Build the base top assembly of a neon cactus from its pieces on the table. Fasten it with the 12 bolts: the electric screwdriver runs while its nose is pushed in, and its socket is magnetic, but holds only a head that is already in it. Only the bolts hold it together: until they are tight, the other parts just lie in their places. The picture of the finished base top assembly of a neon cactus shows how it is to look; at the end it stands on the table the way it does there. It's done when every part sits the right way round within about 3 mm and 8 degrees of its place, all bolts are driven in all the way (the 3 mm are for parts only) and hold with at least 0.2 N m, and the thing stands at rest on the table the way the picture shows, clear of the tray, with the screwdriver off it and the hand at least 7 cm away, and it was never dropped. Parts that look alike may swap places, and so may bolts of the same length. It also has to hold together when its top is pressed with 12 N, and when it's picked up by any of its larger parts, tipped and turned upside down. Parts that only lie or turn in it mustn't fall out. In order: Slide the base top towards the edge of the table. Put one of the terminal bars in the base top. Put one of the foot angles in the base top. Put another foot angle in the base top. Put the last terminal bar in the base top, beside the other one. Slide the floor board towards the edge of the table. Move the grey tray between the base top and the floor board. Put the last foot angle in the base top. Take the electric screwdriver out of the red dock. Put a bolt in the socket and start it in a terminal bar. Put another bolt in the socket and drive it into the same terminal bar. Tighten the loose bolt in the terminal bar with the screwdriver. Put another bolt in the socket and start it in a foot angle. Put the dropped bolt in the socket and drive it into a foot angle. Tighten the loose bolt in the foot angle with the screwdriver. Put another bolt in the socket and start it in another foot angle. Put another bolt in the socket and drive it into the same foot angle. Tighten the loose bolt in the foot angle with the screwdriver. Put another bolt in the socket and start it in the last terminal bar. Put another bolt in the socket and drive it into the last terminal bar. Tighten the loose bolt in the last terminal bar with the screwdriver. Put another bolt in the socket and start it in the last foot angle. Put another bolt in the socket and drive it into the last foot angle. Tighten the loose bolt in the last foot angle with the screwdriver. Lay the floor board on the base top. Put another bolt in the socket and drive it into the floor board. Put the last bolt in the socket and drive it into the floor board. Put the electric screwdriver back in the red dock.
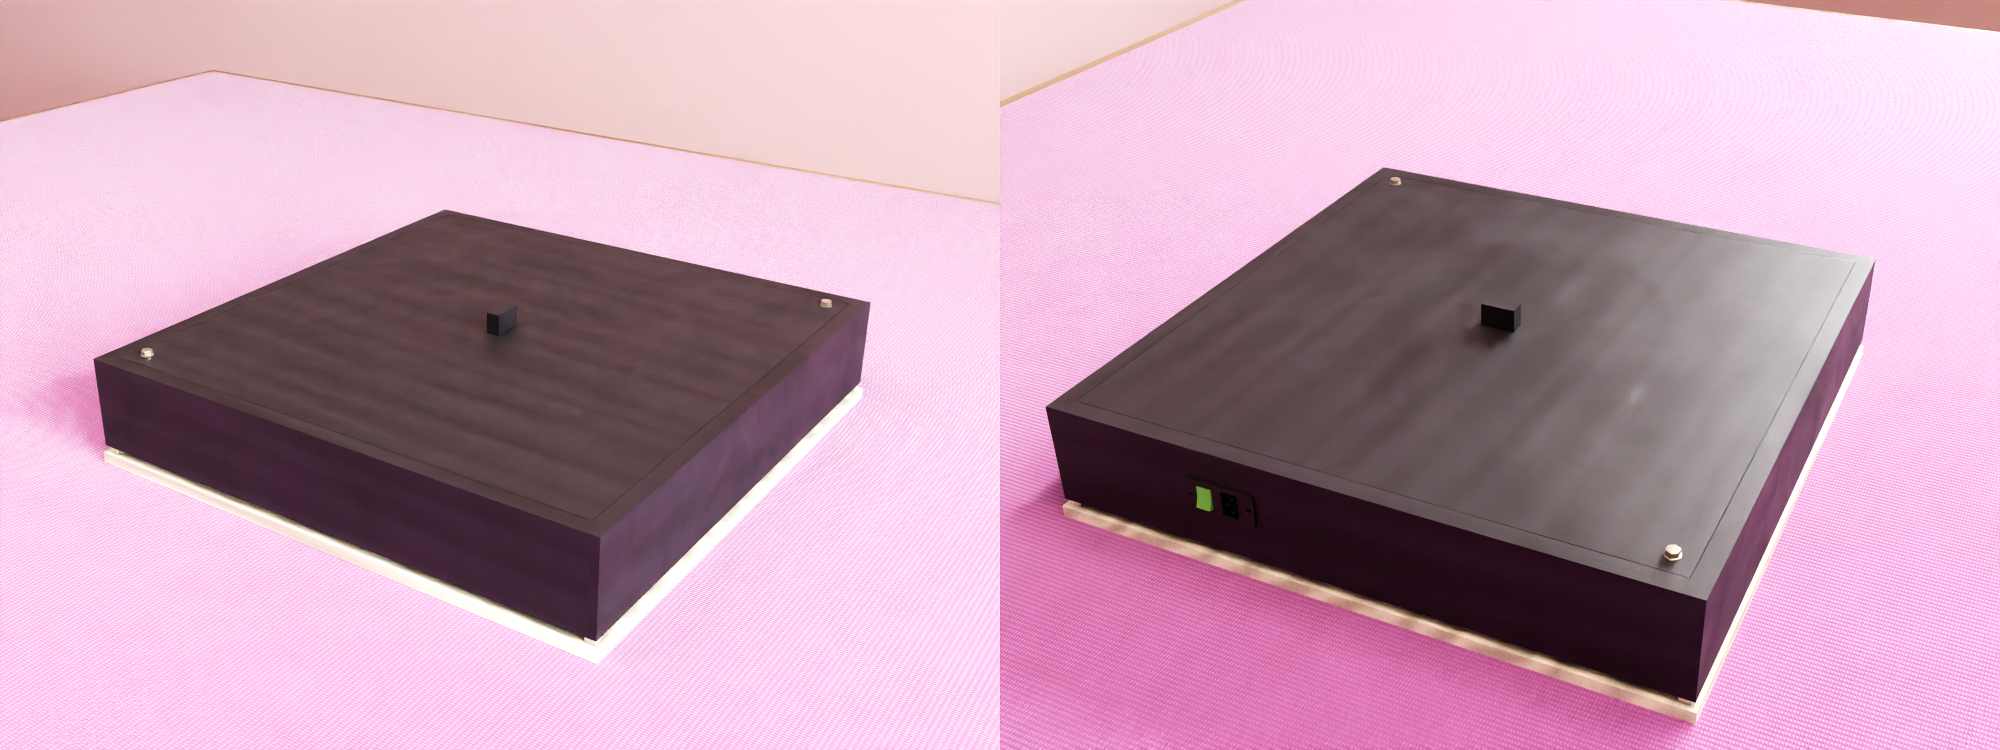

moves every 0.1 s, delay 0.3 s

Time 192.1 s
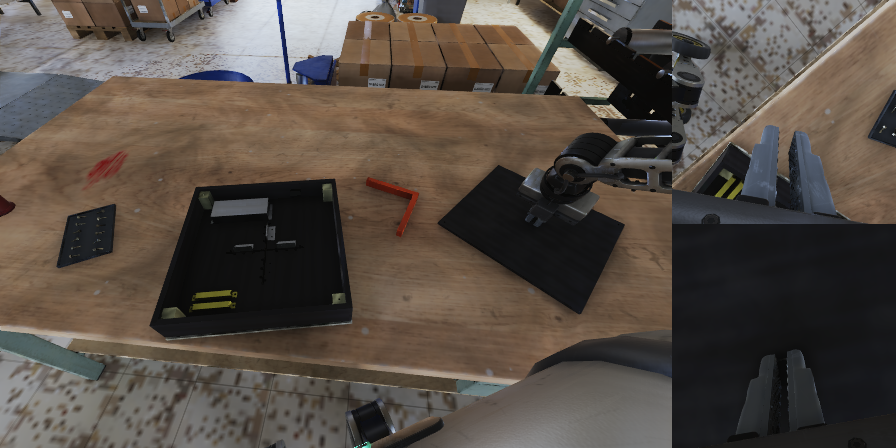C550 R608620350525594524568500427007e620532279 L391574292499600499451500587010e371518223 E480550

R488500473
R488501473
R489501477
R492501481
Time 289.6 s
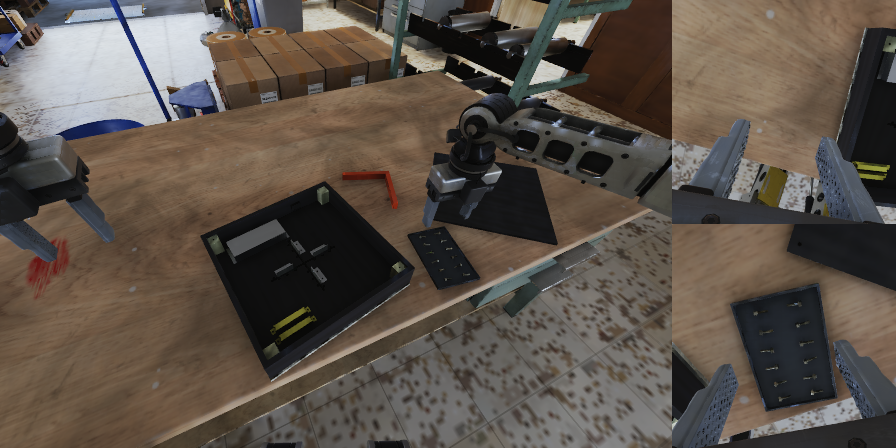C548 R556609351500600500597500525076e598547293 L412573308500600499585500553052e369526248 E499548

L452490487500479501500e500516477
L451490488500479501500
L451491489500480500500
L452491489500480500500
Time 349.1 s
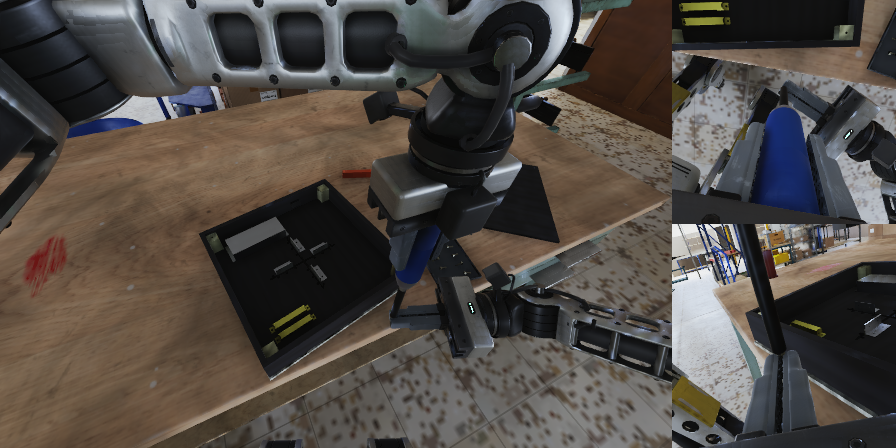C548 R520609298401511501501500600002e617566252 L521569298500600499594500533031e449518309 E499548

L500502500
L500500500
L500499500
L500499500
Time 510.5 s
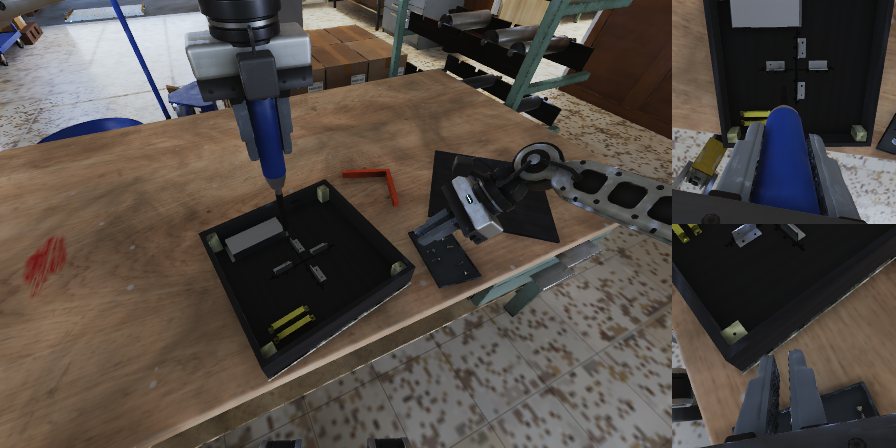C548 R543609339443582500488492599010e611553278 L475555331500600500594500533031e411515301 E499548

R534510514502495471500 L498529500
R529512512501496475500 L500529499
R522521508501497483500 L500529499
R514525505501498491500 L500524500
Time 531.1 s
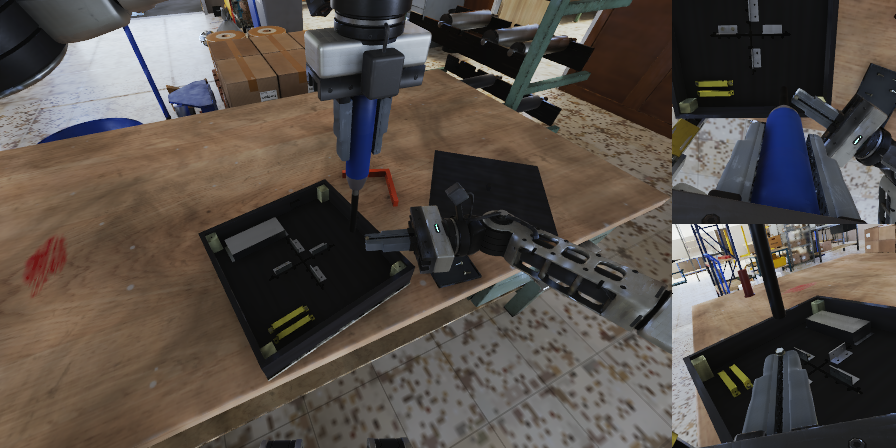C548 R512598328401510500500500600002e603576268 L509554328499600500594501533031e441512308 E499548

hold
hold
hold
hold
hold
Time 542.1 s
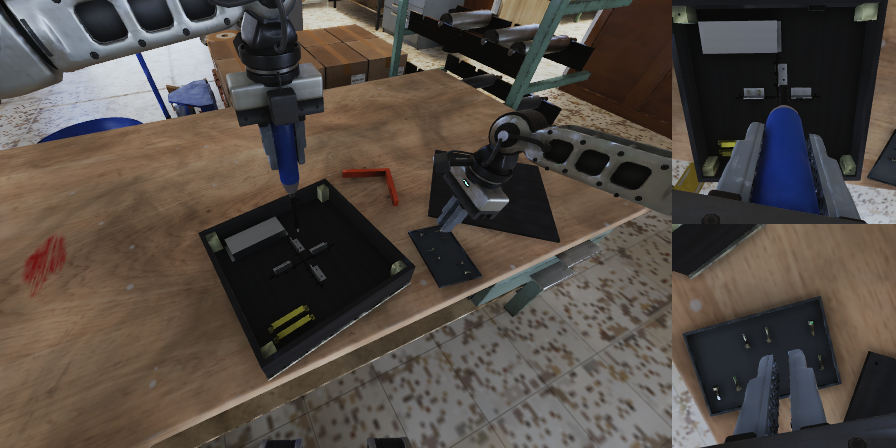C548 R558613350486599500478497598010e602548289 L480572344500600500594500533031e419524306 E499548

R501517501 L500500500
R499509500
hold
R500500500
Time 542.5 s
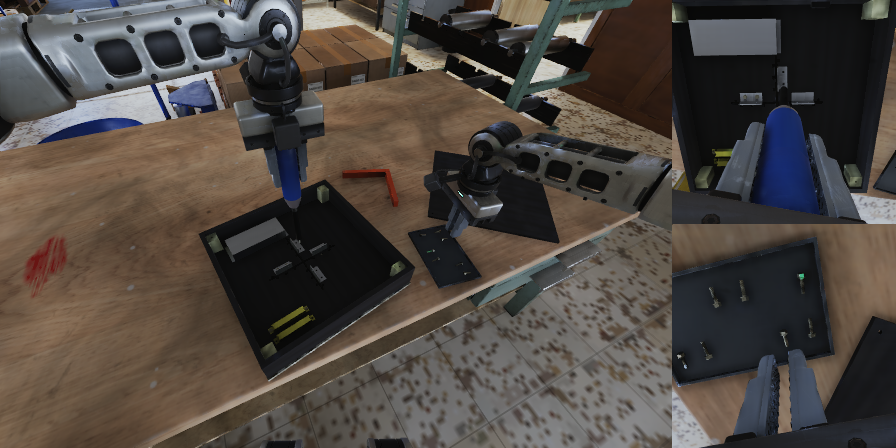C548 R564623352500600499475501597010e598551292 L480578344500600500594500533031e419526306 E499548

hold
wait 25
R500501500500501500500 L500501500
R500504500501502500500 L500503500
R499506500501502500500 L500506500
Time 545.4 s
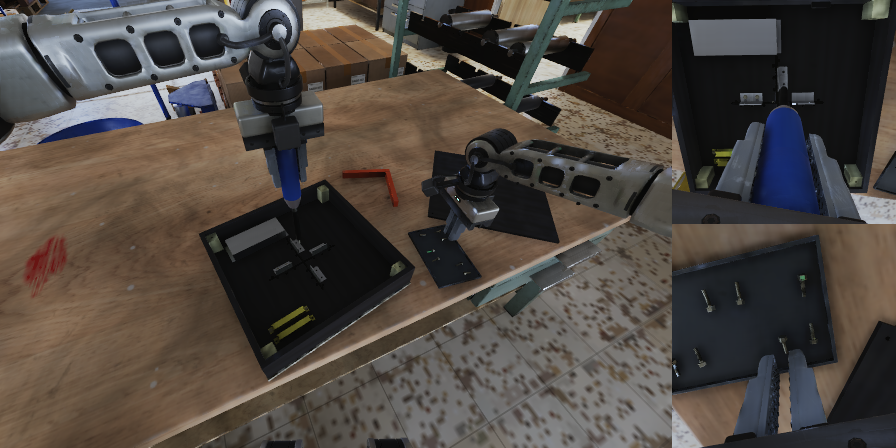C548 R564624352500600500475500597010e598551292 L480577344500600500594500533031e419526306 E499548

R500506500500502500500 L500509500
R500506500 L499509500
R500505500 L499507500
R499503500 L500505500
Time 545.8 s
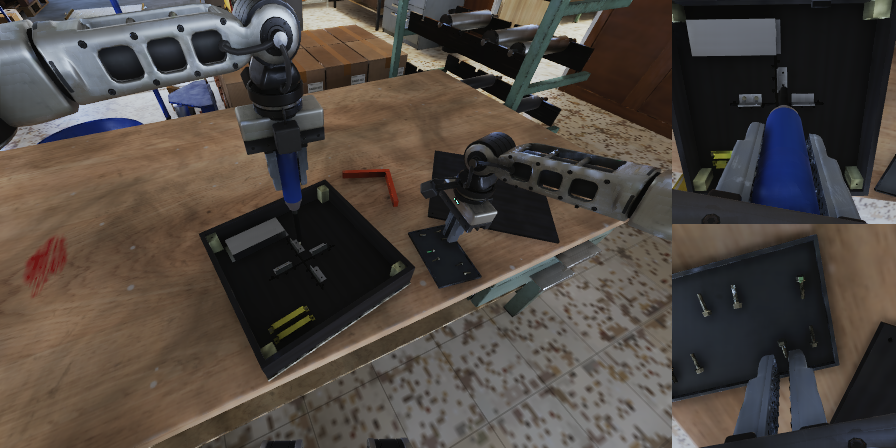C548 R564626352500600500478500598010e598552292 L480580344500600500594500533031e419527306 E499548

R499502500 L500505500
R500502500 L500504500
L500504500
L500504500
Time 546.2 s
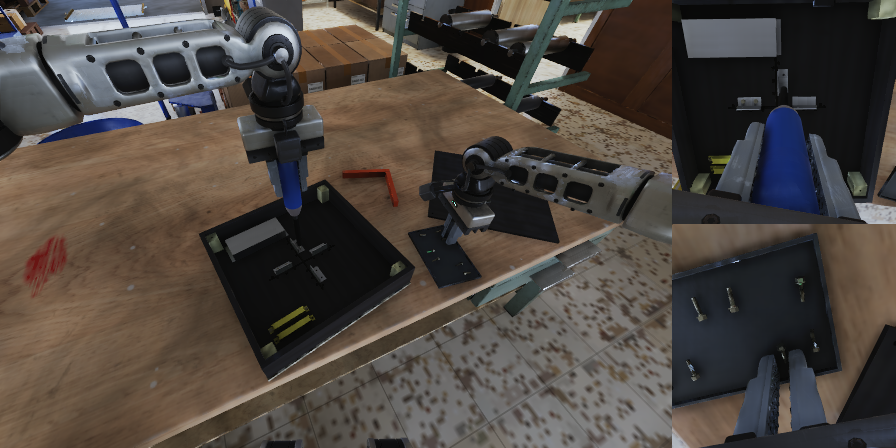C548 R563628352500600500479500598010e597553292 L480583344500600500594500533031e419528306 E499548

R500501500500500500497
hold
R500501501
hold
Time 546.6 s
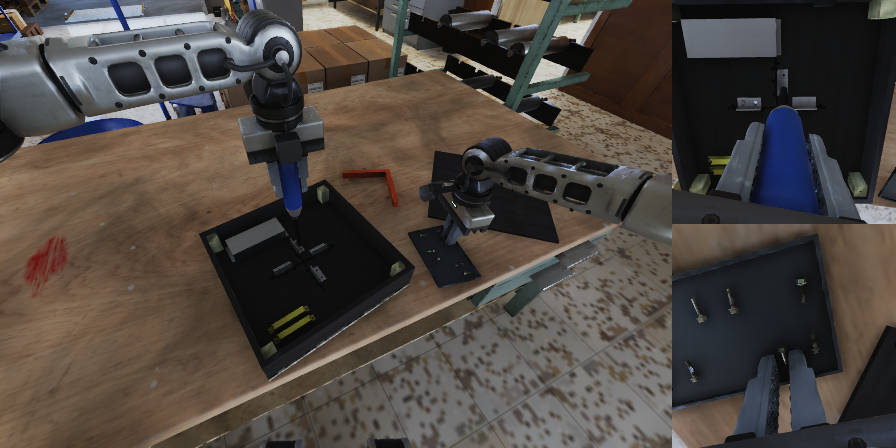C548 R563628352500600500479500598003e597553292 L480583344500600500594500533031e419529307 E499548

hold
hold
hold
hold
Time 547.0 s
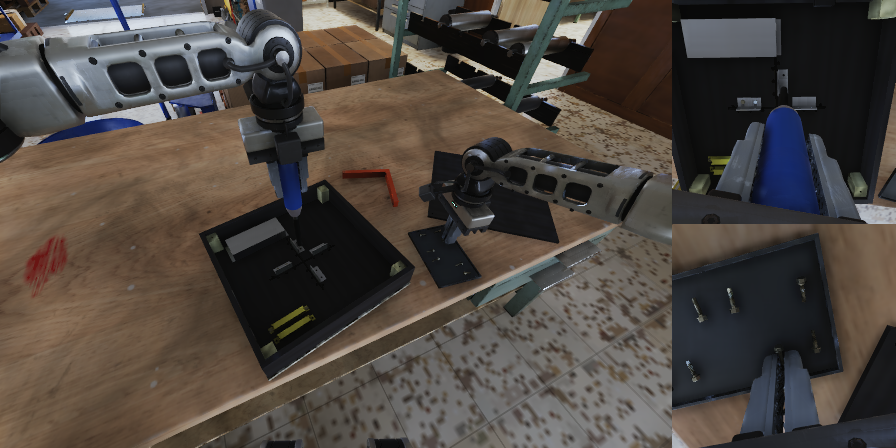C548 R563628352500600500479500598004e597553292 L480583344500600500594500533031e419529307 E499548

hold
hold
hold
hold
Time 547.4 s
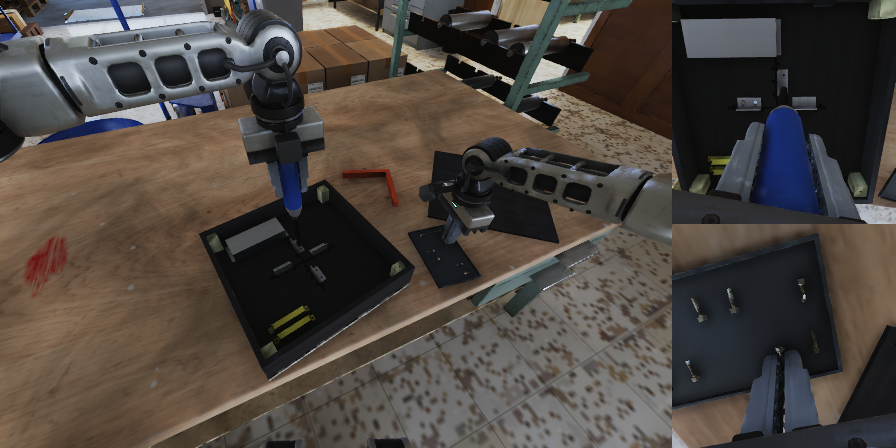C548 R563628352500600500479500598003e597553292 L480583344500600500594500533031e419529307 E499548

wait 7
L500501499
L500499499
L500498500
L500497500
hold
L501499500
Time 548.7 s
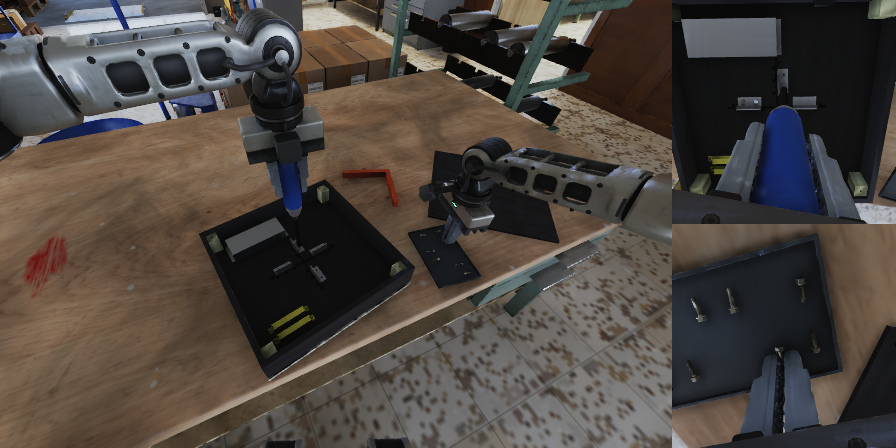C548 R563628352500600500479500598004e597553292 L480583344500600500594500533031e419529306 E499548

L501502501
L501504501
L500504500
L500502500
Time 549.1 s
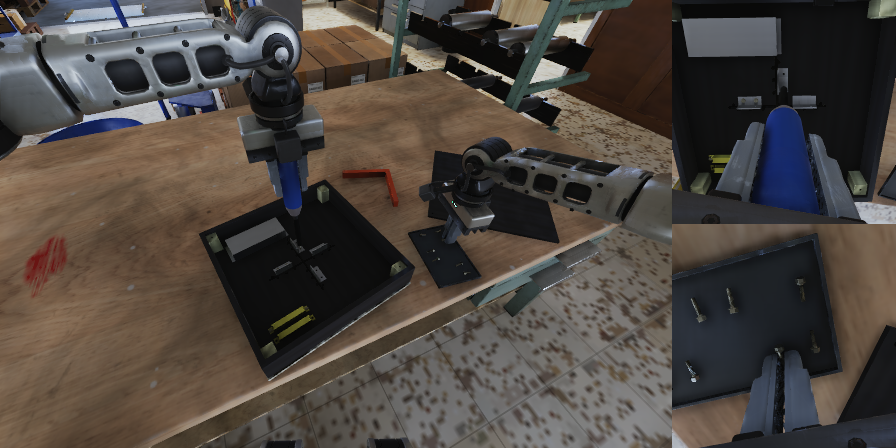C548 R563628352500600500479500598003e597553292 L480583344500600500594500533031e419529306 E499548

hold
hold
hold
hold
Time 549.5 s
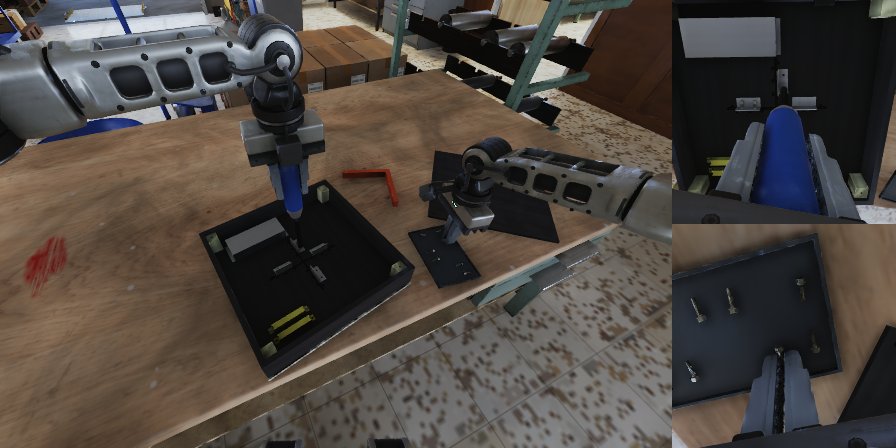C548 R563628352500600500479500598003e597553292 L480584344500600500594500533031e419529307 E499548

hold
L500501500
L500504500
L500506500
L500507500
L500507500
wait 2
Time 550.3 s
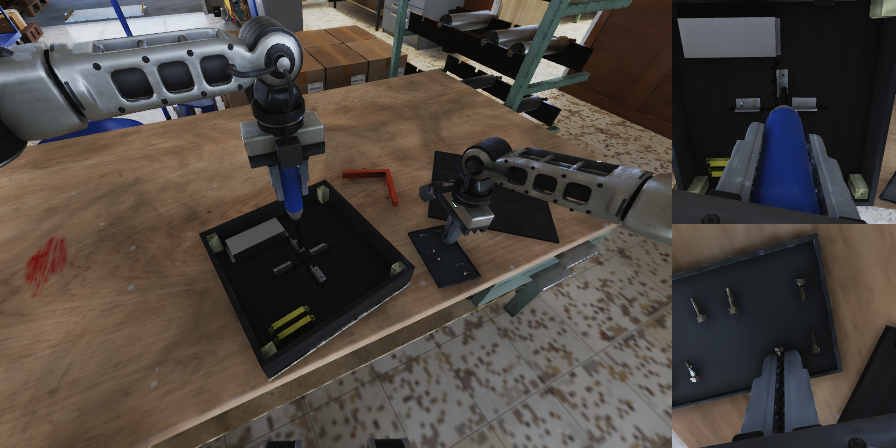C548 R563628353500600500479500598003e597553292 L480585344500600500594500533031e419530307 E499548

hold
hold
L500505500
R498501500 L500506500
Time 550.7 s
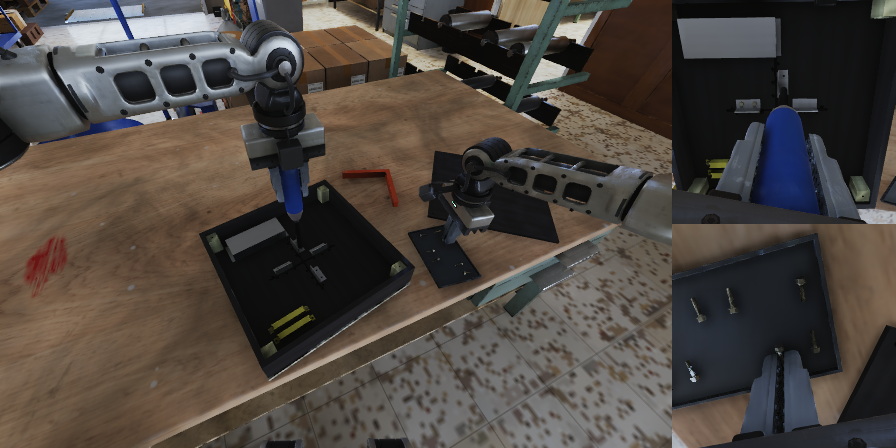C548 R563628353500600500479500598003e597553292 L480586344500600500594500533031e419530307 E499548

R497501500
R496500500
hold
R498500500 L500506500
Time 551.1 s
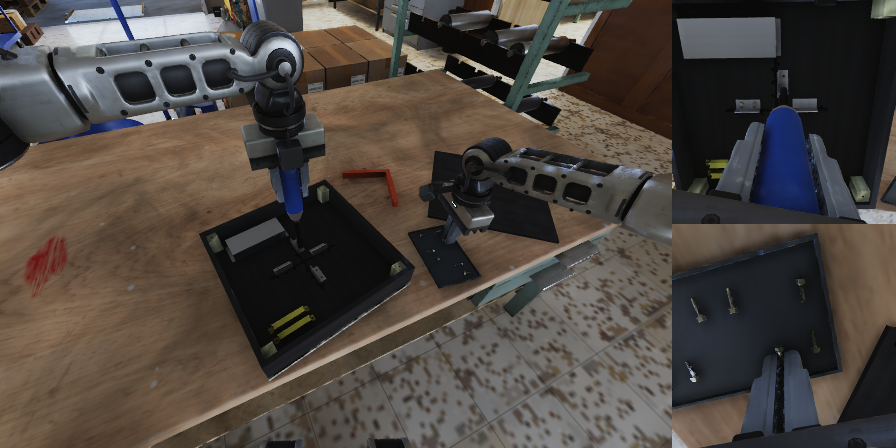C548 R563628353500600500479500598003e597553292 L480586344500600500594500533031e419530307 E499548

R499500500500500500495
hold
hold
hold
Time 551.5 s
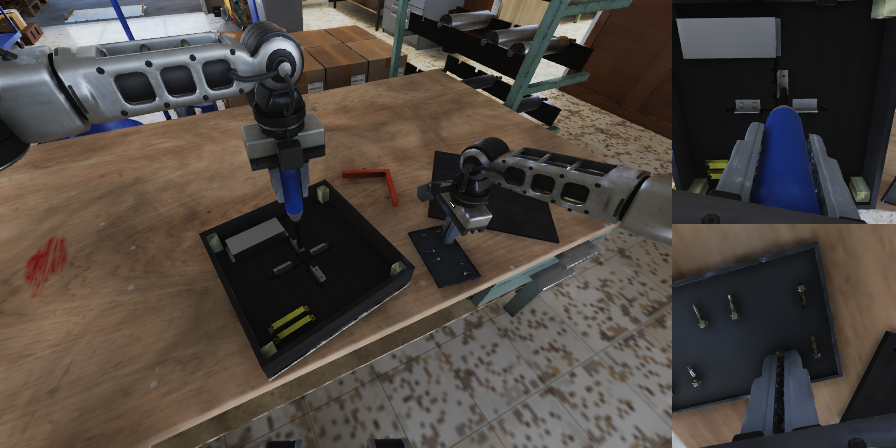C548 R562628352500600500479500598003e597553292 L480586344500600500594500533031e419530307 E499548

L500506500
hold
hold
hold
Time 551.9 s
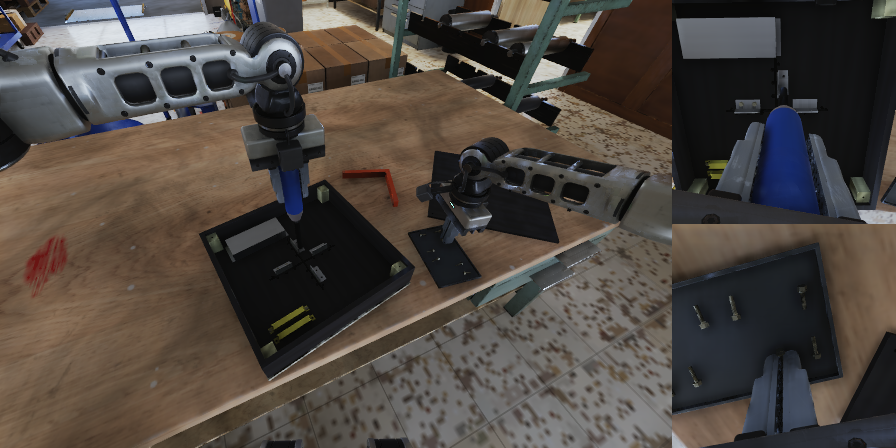C548 R562628352500600500479500598002e597553292 L480586344500600500594500533031e419530307 E499548

L500506500
R500497500 L500505500
R500490500500501501500 L500502500
R496480499500501506500 L500495500
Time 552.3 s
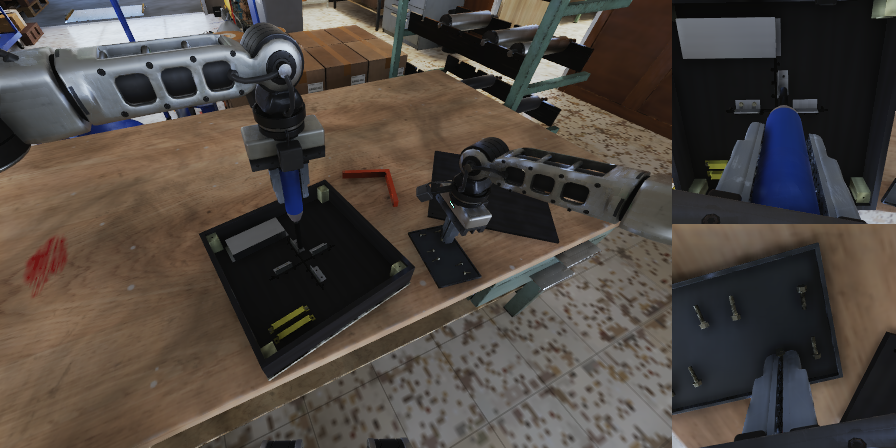C548 R562628352500600500479500598002e597553292 L480586344500600500594500533031e419530307 E499548

R489472496499502513500 L499484499
R479473491498503521500 L499472499
R469479486498504528500 L500459500
R462485482498504532500 L500456501
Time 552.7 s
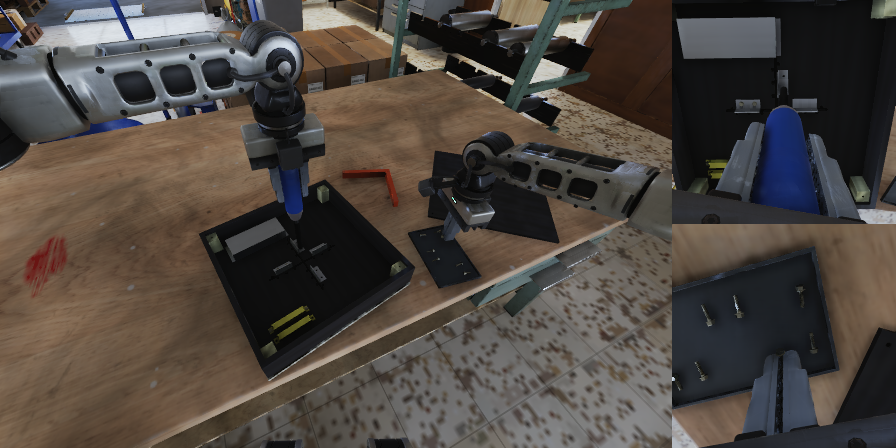C548 R560620351491600500480498598002e600550290 L480584344500600500594500533031e419529306 E499548

R458485480497504534500 L500456501
R456485478497504534500 L503459498
R457485479496504534500 L509463496
R458485479496504534500 L518473491
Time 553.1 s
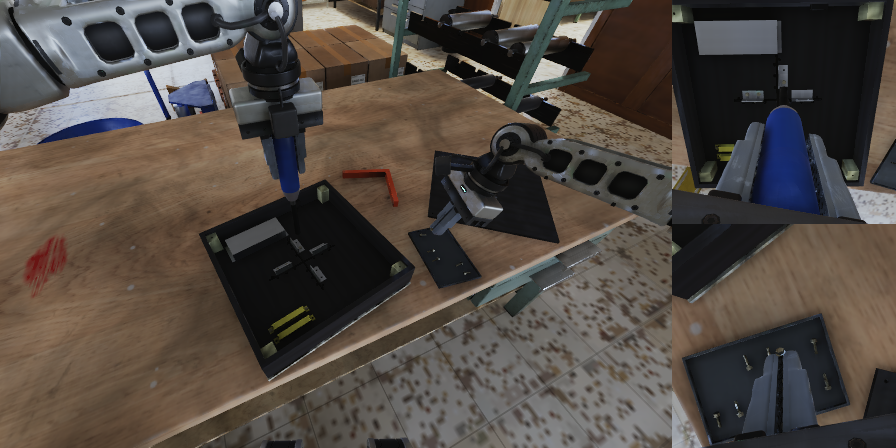C548 R545612345449586500488493599002e607554282 L480566344500600500594500533031e420521306 E499548

R458484479496503534500 L527486486
R459483479495502533500 L534495482
R462483480495502532500 L538498480
R469485483496502528500 L539499479
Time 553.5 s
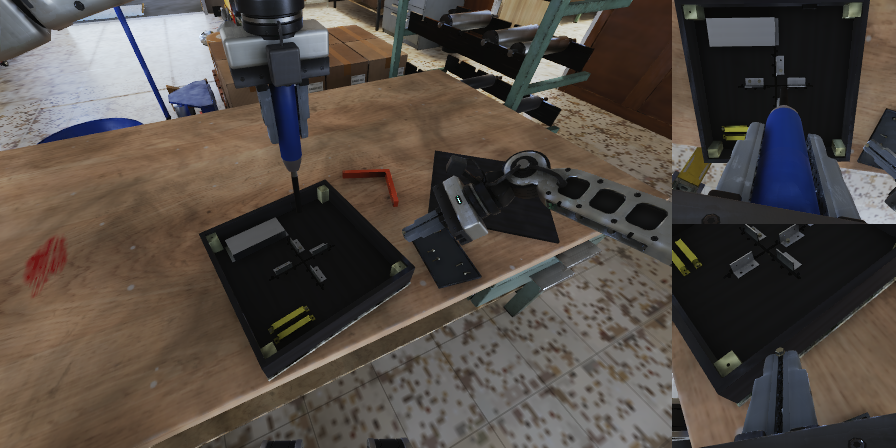C548 R526606336414551500497494600002e608564274 L487555341500600500594500533031e425515306 E499548

R479489488497501520500 L539500479
R488494494498500512500 L533500483
R495498497 L523500489
L512499494
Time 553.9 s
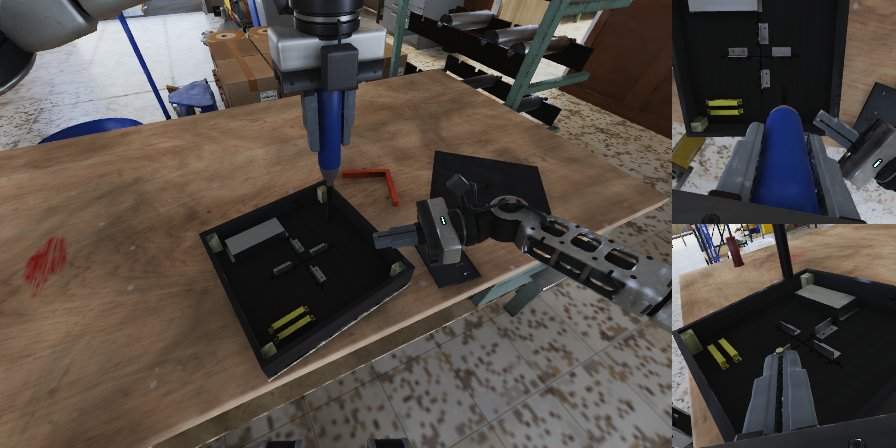C548 R514600330401517500500499600002e603576268 L501555333500600500594500533031e437514308 E499548

hold
hold
L500499500
R500500500
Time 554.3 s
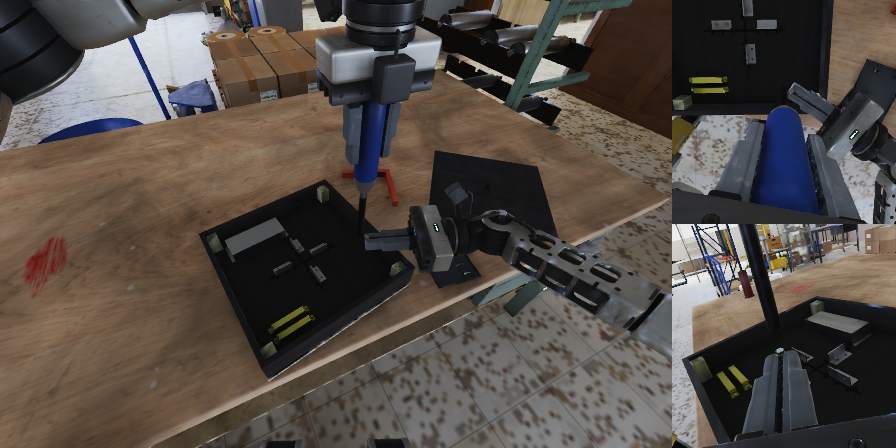C548 R512599329401510500500500600002e602577268 L510555328500600500594500534031e442513308 E499548

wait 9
L502501500
L504503501
L506505502
L507506502
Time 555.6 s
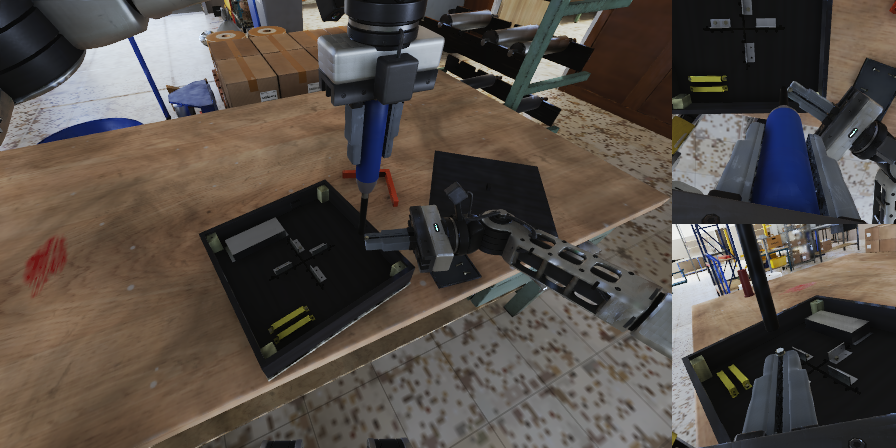C548 R512599329401510500500500600002e602577268 L510555328500600500594500533031e442513308 E499548

L504506501
L501505500
L500505500
L501505500
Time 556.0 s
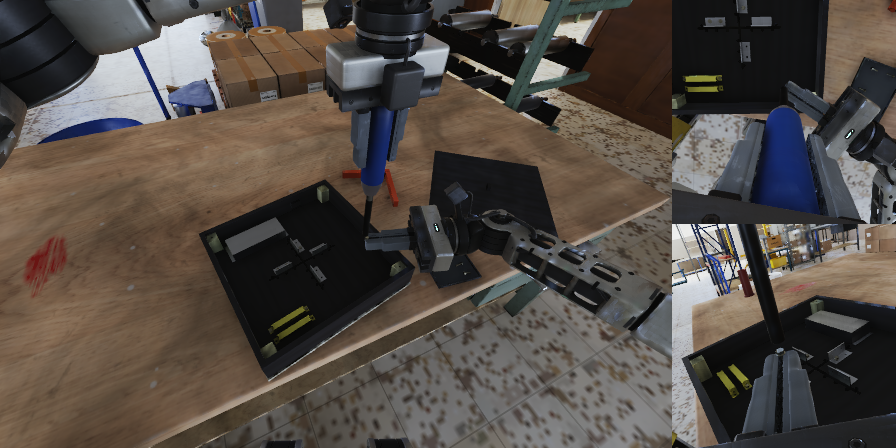C548 R512599329401510500500500600002e602577268 L512557329500600500594500533031e444515308 E499548

L501506500
L500506499
L500505499
hold
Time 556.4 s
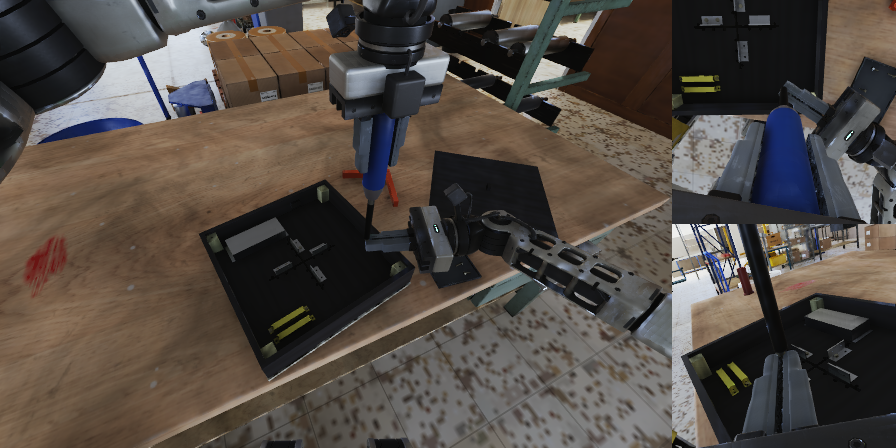C548 R512600328401511500500500600002e602577268 L512559329500600500594500533031e444515308 E499548

L500502500
L500501500
L500499500
L500499500
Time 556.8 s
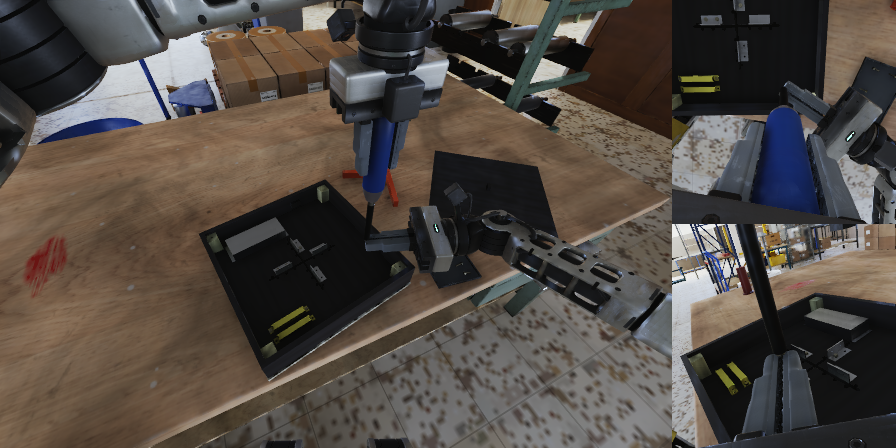C548 R512599329401511500500500600002e602577268 L512560329500600500594500534031e444516308 E499548

L500499500
hold
hold
hold
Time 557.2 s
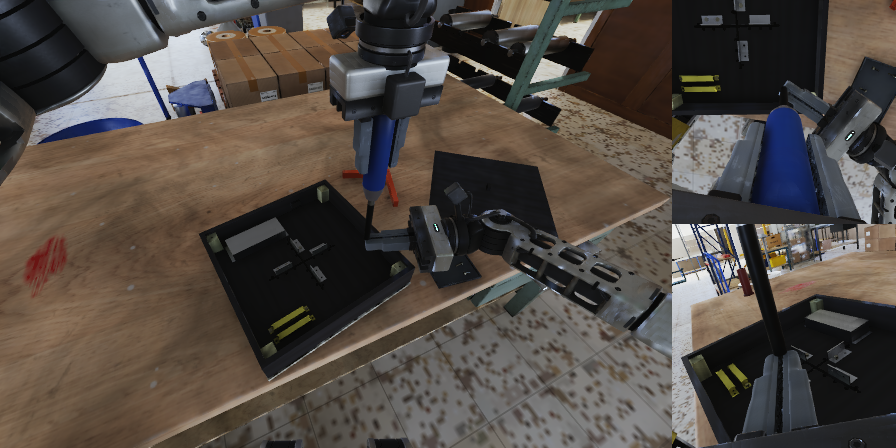C548 R512599329401511500500500600002e602577268 L512559329500600500594500534031e444515308 E499548

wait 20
R500499500500500501514
R500499500500500501508
hold
hold
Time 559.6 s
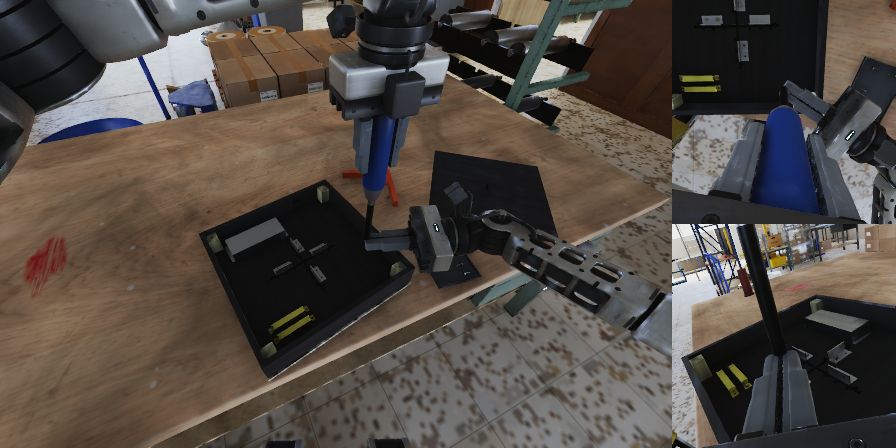C548 R512599329400510500500500600016e602577268 L512559329500600500594500533031e444515308 E499548

R502501499 L500496500
R506501499e506495499 L499491500
R511500499497501498500 L493487504
R515499501492502495500 L483487509
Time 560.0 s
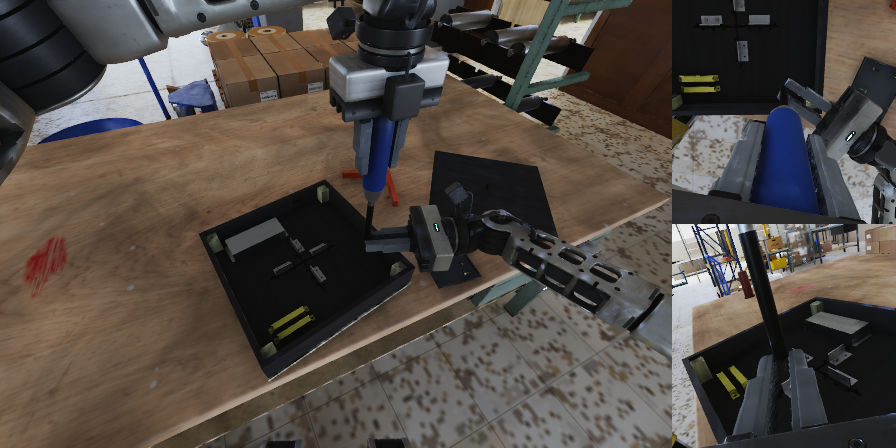C548 R512599329400510500500500600010e602577268 L512559329500600500594500533031e444515308 E499548

R517501502485503491500 L472490515
R515504503477504488500 L463495520
R514505504473507486500 L458499523
R513505504472508485500 L456500524
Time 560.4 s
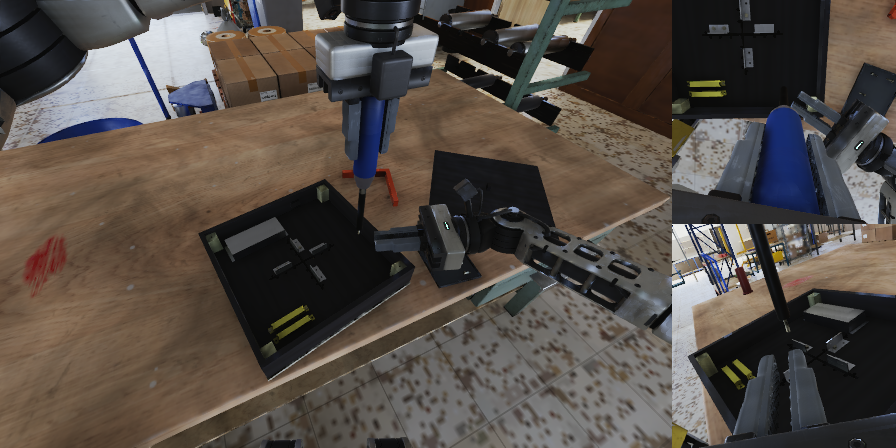C548 R519599329402519501504516599010e607572268 L504554334500600500594500533031e439513308 E499548

R513505504472510484500 L457501523
R514505505472512484500 L460502522
R514505505472513485500 L468508518
R514505505473515485500 L479516511
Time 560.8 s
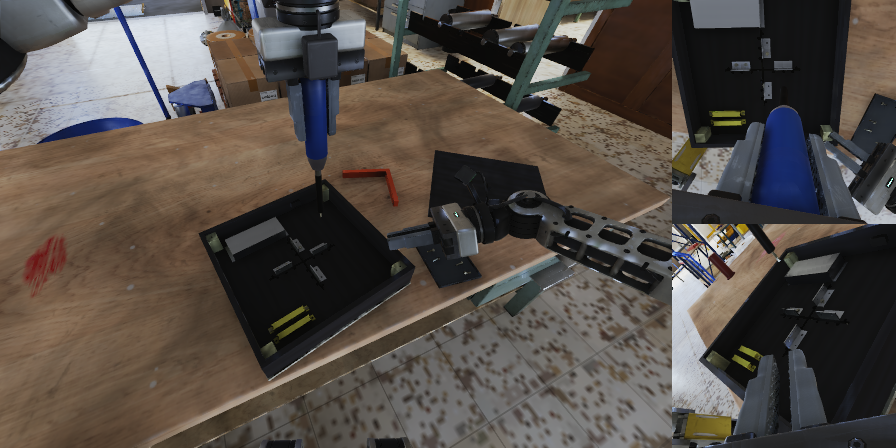C548 R524601330408540501524552582010e612562270 L486554344500600500594500533031e427515307 E499548

R514505504474516485500 L489525506e491509499
R515505504476518484500 L495530502
R515505504477519484500 L500532500
R515504504477520485500 L501532500
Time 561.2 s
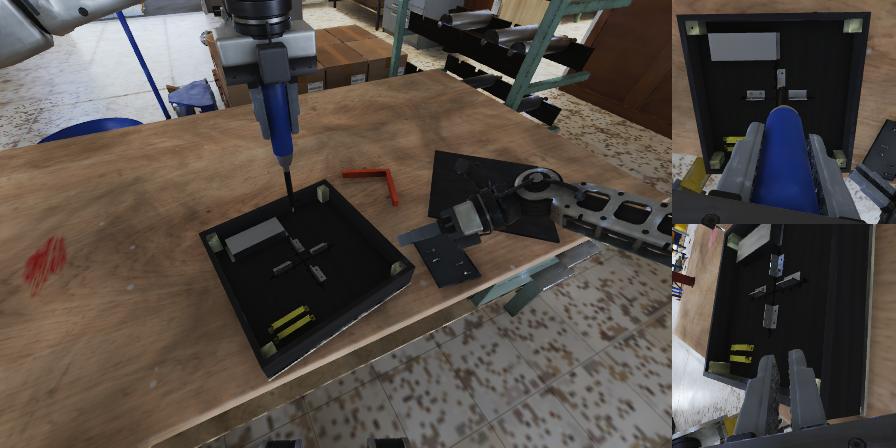C548 R530603332418557501548569554010e614554273 L478561349500600500594500533031e421518306 E499548

R515504504478522485500 L501527500
R515504505480523484500 L500518499
R514504504481524485500 L500509499
R514503504483525485500 L501503499
